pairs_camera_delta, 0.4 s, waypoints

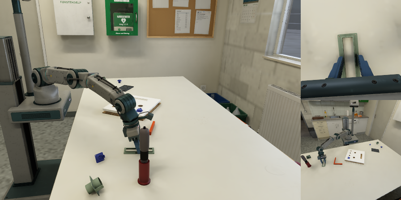R -49 217 1012, 24 91 34, 3 35 -94, 36. Base. Camera 569, 2 -94 -34

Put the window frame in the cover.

position x=+1 y=-2 z=-1 grip=-10
